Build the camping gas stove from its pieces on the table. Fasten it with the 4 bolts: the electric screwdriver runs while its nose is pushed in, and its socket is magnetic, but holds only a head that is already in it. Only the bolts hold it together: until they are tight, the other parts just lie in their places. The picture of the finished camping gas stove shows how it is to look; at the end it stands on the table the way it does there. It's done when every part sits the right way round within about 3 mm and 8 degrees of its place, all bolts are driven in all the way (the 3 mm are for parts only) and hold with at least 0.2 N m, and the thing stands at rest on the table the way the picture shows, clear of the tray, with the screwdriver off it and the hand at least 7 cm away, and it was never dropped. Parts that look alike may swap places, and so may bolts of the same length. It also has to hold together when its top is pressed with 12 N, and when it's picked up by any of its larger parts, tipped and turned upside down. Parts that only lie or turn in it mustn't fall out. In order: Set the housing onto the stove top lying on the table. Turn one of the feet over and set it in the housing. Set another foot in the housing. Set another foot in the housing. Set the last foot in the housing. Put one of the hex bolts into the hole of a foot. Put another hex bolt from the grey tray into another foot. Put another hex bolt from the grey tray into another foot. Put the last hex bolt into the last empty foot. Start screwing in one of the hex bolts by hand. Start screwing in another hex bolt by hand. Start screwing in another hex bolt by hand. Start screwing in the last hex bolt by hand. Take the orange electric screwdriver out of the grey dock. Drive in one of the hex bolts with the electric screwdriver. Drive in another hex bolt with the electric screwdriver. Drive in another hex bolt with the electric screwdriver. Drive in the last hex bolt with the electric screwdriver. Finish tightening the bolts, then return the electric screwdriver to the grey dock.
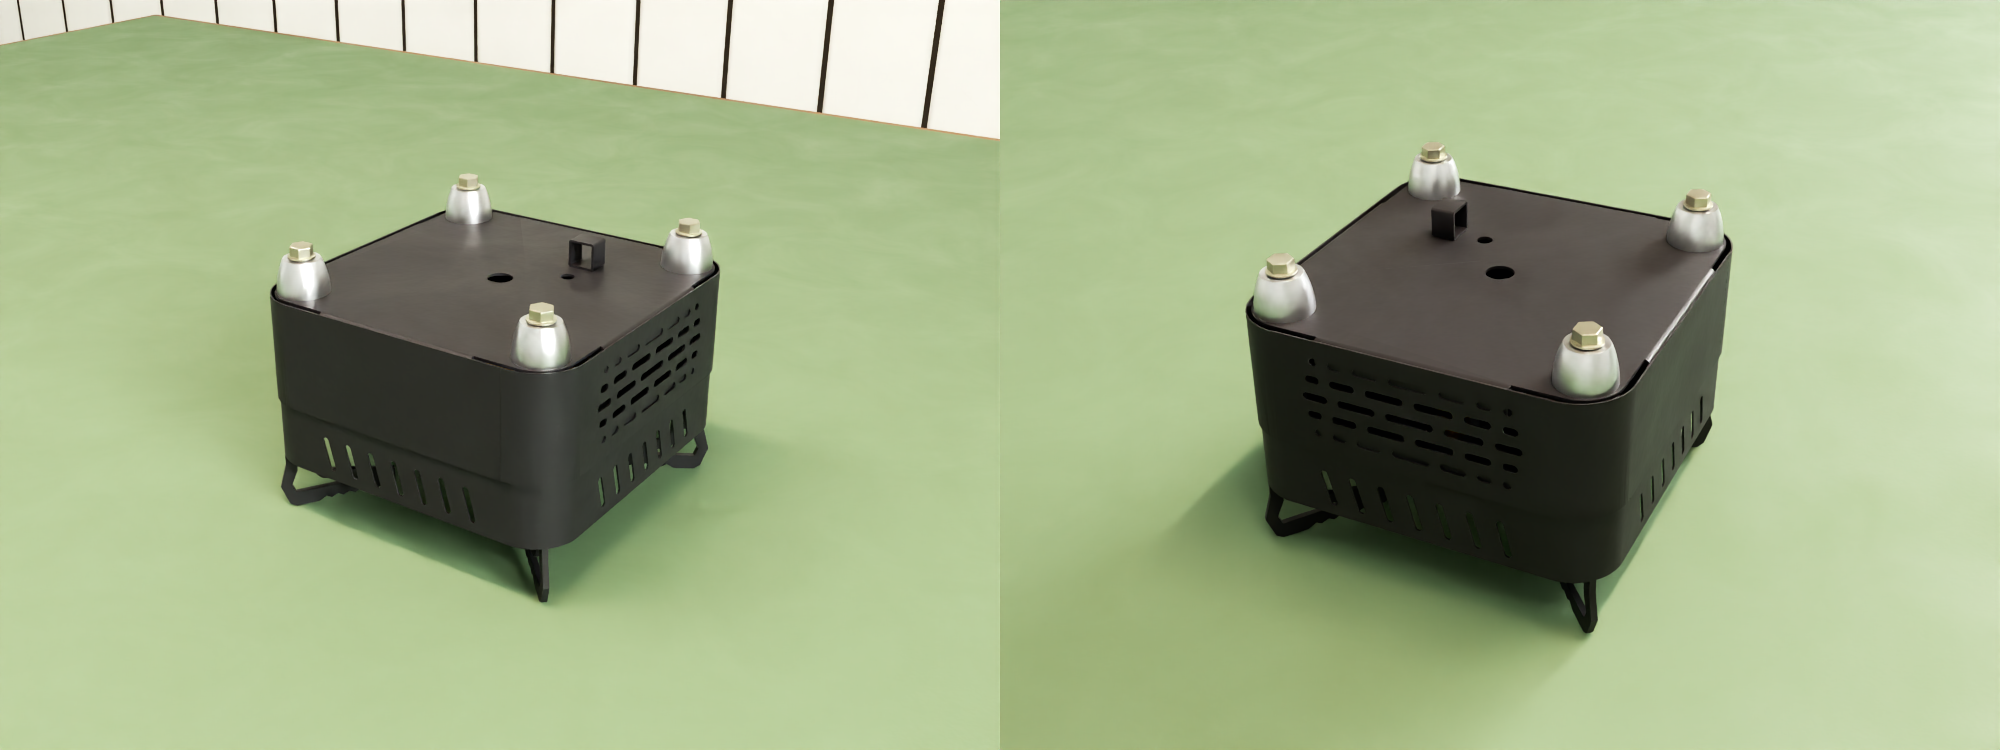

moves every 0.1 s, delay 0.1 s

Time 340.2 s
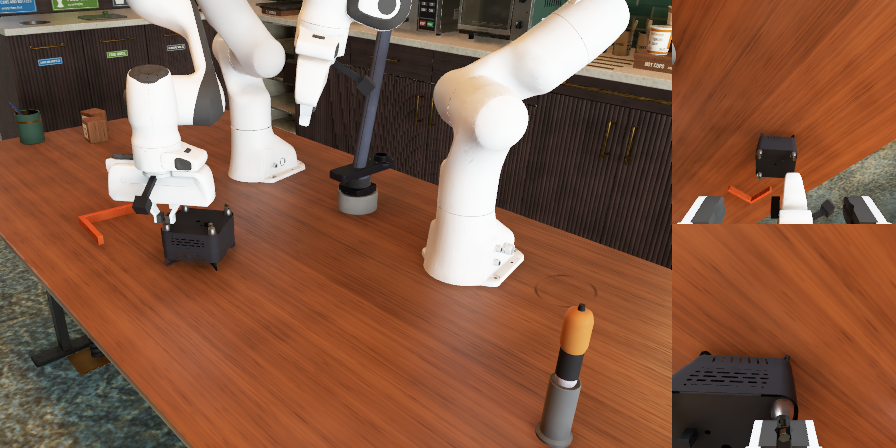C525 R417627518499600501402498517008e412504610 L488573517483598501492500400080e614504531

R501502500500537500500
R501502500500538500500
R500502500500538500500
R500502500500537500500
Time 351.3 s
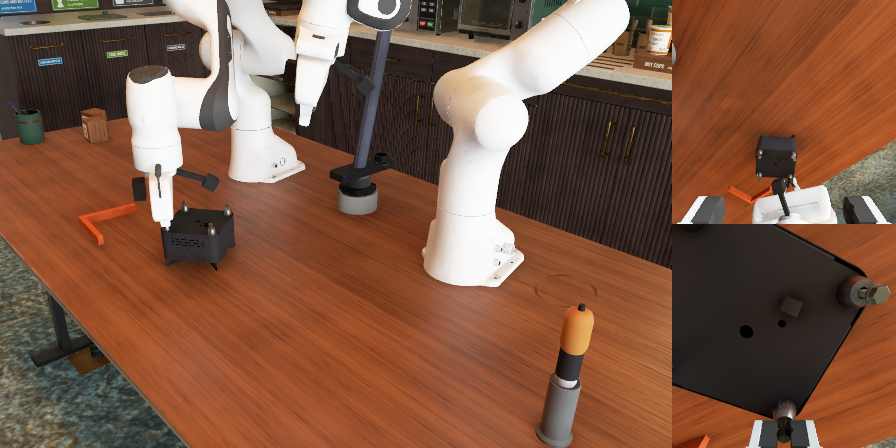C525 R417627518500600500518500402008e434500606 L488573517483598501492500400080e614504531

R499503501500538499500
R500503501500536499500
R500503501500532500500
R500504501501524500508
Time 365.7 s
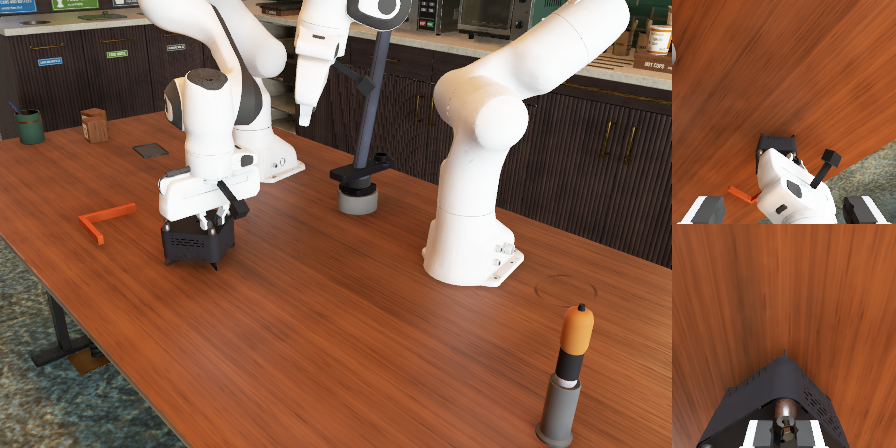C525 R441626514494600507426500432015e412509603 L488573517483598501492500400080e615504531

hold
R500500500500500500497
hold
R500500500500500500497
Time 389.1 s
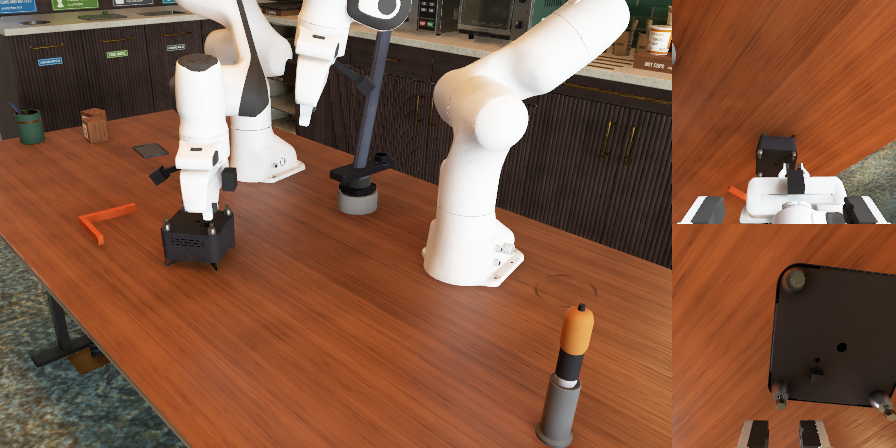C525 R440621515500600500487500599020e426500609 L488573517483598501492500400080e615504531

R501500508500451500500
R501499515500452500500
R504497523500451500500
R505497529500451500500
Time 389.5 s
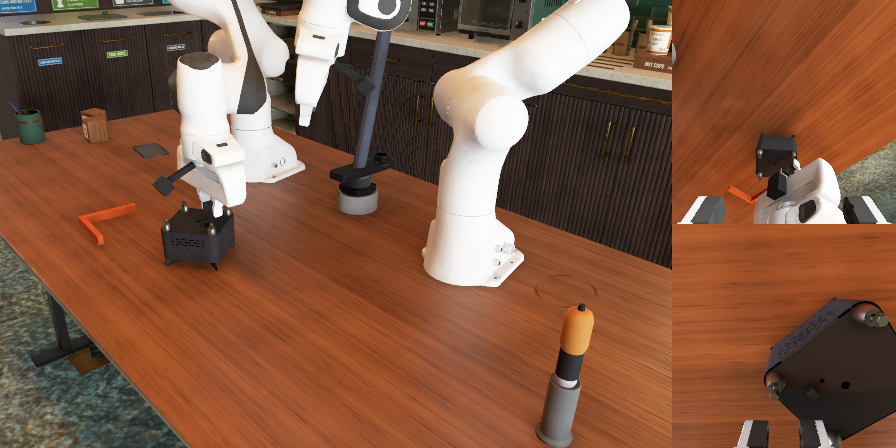C525 R441620520500600500422500563020e423498613 L488573517483598501492500400080e615504531

R506497531500451500500
R506498531501452500500
R504499525501452500500
R503499519501454500500
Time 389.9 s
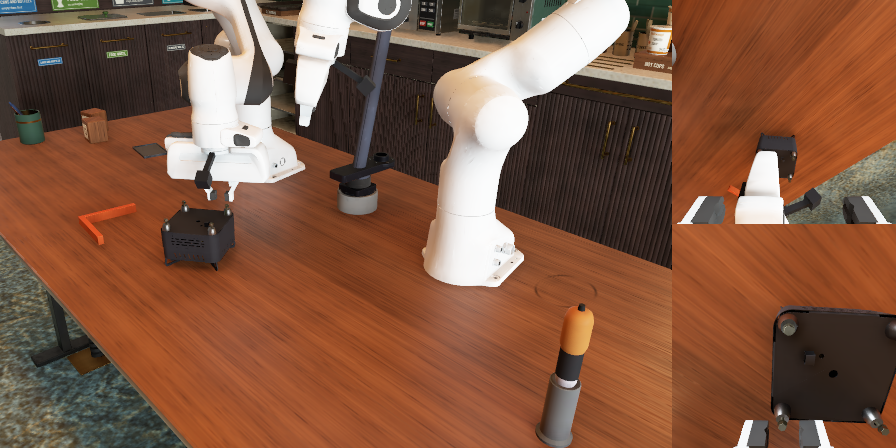C525 R444619532500600499400500493020e426493622 L488573517483598501492500400080e615504531

R501499513501462500500
R501500507501474500500
R500500503501487500500
hold
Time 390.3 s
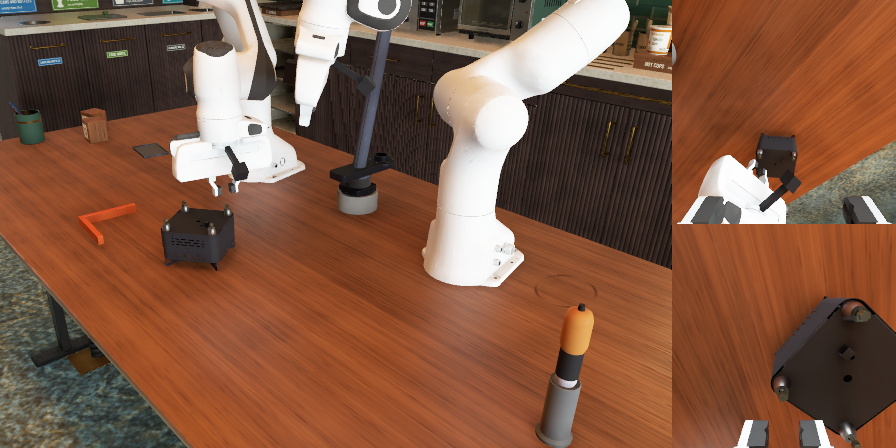C525 R444619537500600500417500445020e425492624 L488573517483598501492500400080e615504531

R500500500500501500500
hold
hold
hold
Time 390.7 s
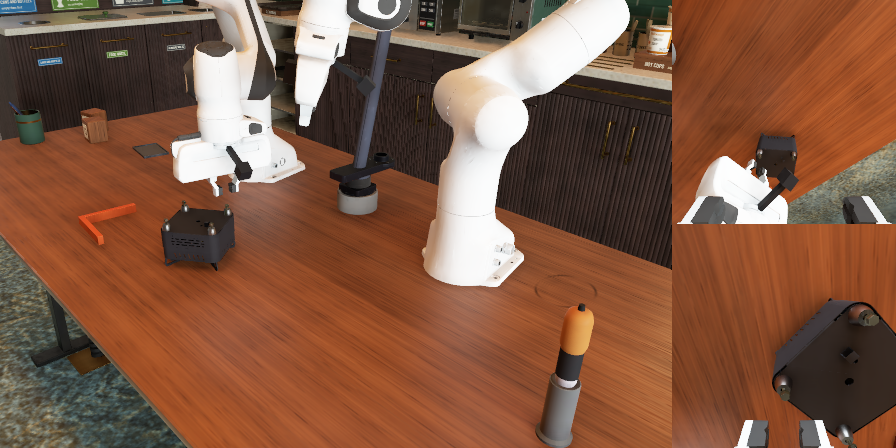C525 R444619537500600500417500444020e425492624 L488573517483598501492500400080e615504531

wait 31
R501503500501500501500
R501507500503500502500
R501510500504500503500
R501511499505500503500
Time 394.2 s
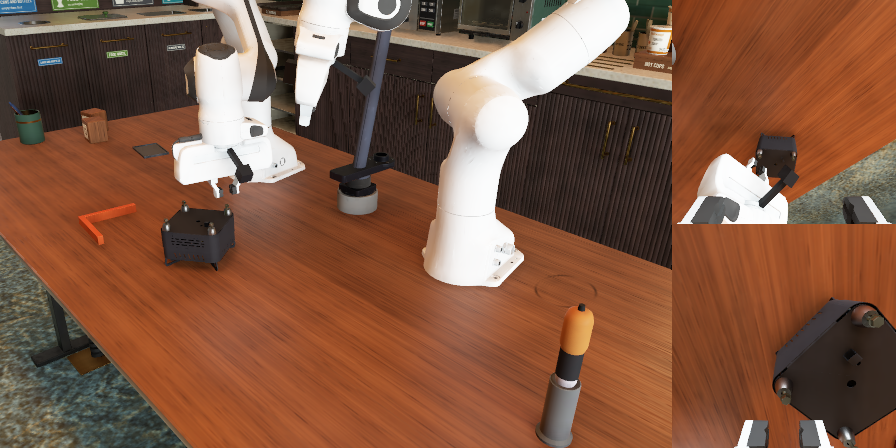C525 R445620537499600502417500445020e424493623 L488573517483598501492500400080e615504531

R501509499505500503500
R500507500504500503500
R501506500502500502500
R501505500
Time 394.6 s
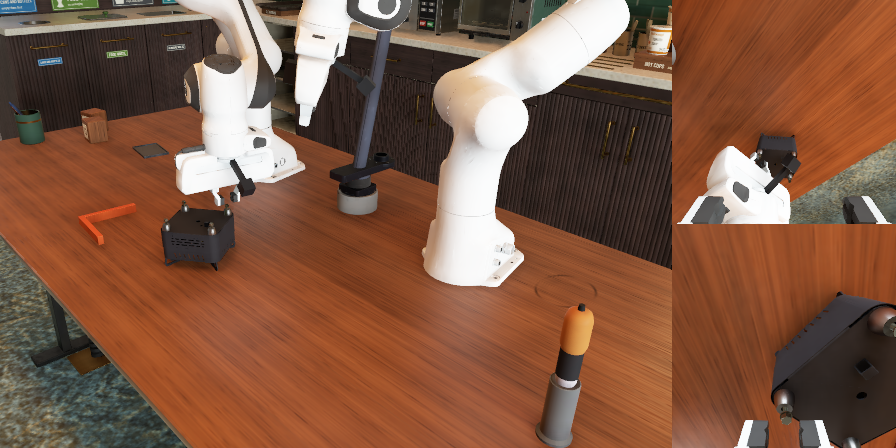C525 R445624537494599509417500445020e421496617 L488573517483598501492500400080e615504531

R500503500
R500502500
R500502500
hold
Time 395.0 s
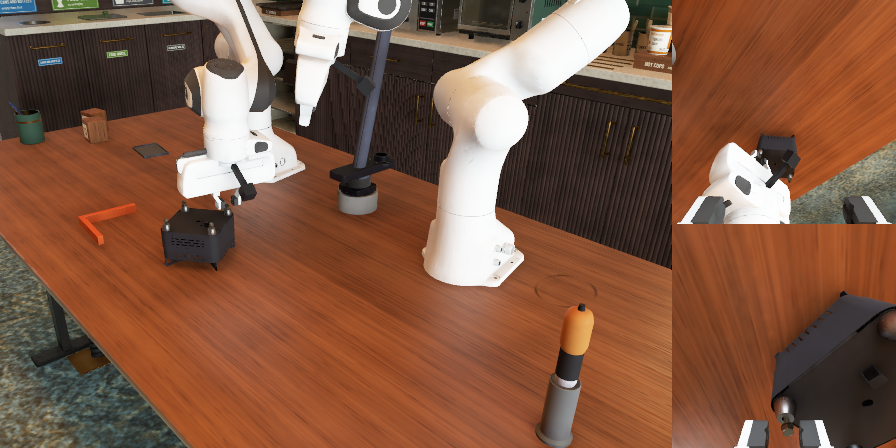C525 R445626537494599510417500445020e420498616 L488573517483598501492500400080e615504531

R500500499
R499500499500500500497
hold
hold
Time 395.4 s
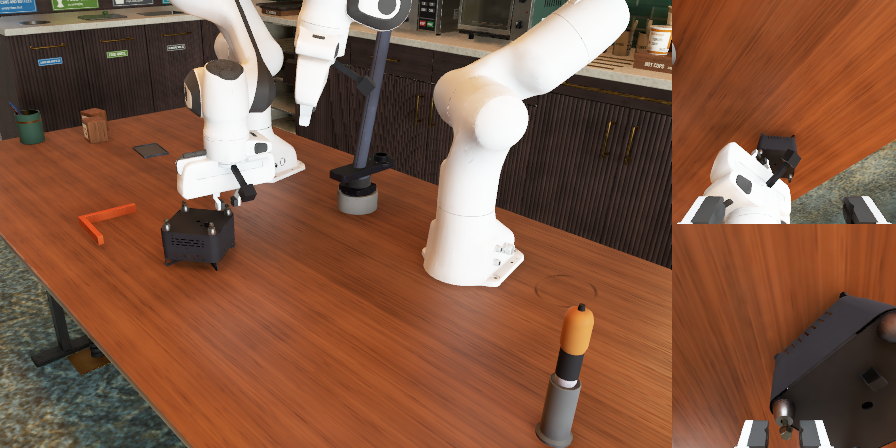C525 R445626537494599510417500445020e420498616 L488573517483598501492500400080e615504531

R500500500500500500497
hold
R500500500500500500497
hold
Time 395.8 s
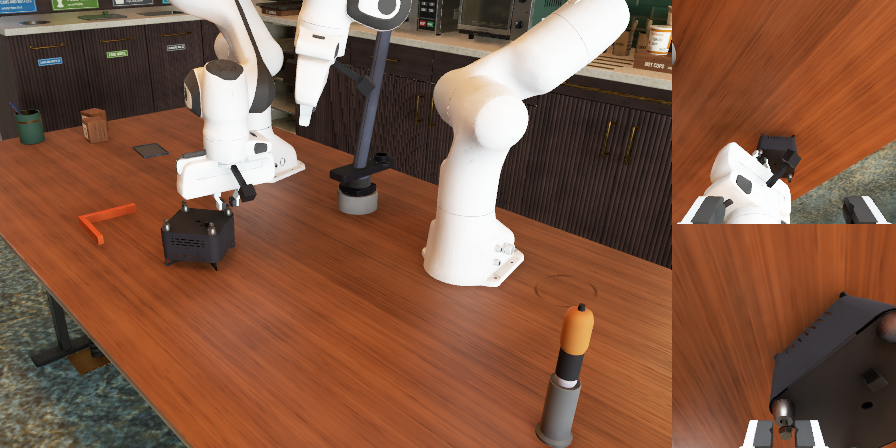C525 R445626537494599510417500445011e420498616 L488573517483598501492500400080e615504531

R500500500500500500497
hold
hold
R500500500500500500497
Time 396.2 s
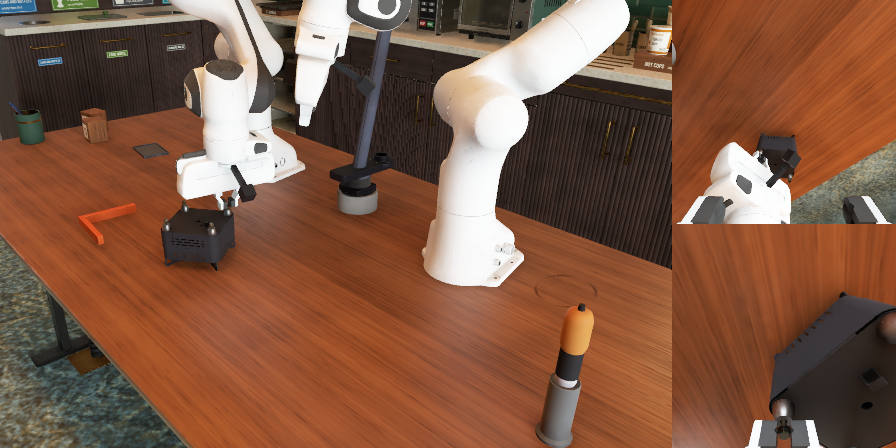C525 R445626537494599510417500445009e420498616 L488573517483598501492500400080e615504531

hold
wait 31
R500501500497500500500
R500501501494500499500
R500501501492500498500
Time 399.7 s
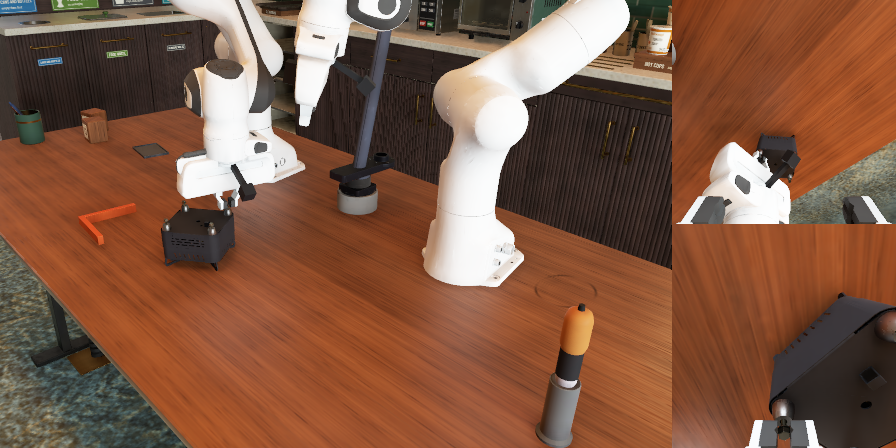C525 R445626537494600507417499445008e420497616 L488573517483598501492500400080e615504531

R500501501492501498500
R500502501495511499500
R500502500499523500500
R501502500500532500500
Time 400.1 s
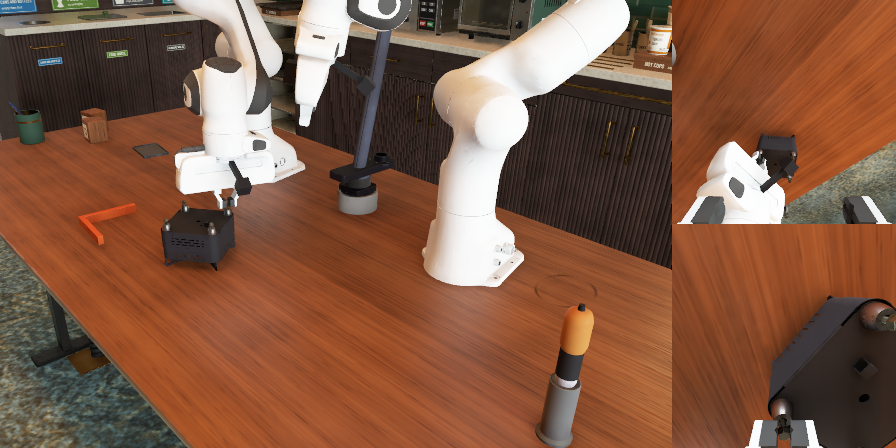C525 R444626537496600498411496455008e422496618 L488573517483598501492500400080e615504531

R501501500500537500500
R501502500500538500500
R501502500500538500500
R500502500500538500500
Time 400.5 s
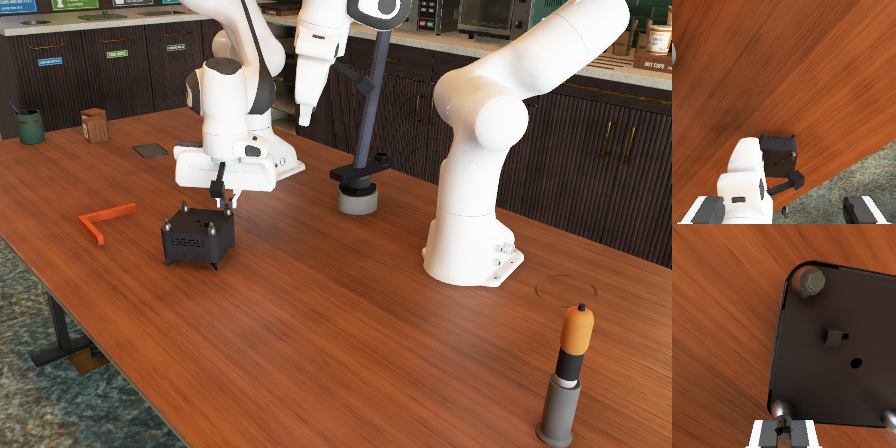C525 R444626537495600502401495515008e426495618 L488573517483598501492500400080e615504531

R500501501500538499500
R500501501499538499500
R501502501500538500500
R501502501500538500500
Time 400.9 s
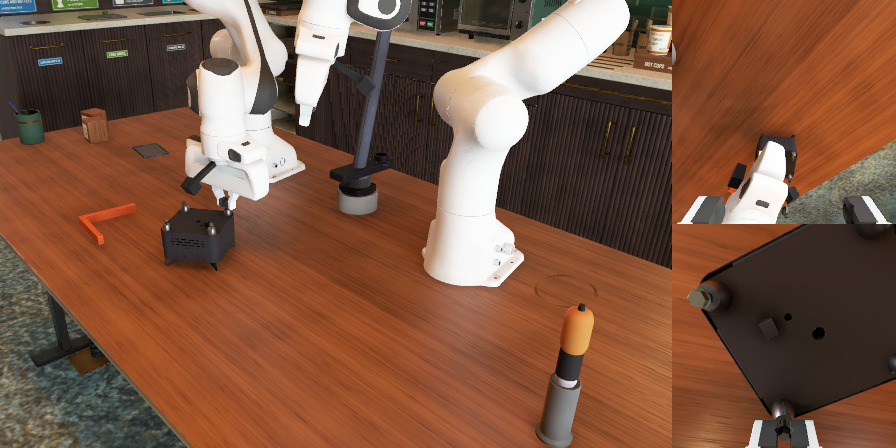C525 R444626537497600503426496567008e428495617 L488573517483598501492500400080e615504531

R501502501500538500500
R501501501500538500500
R501501501500538500500
R501502501500537499500
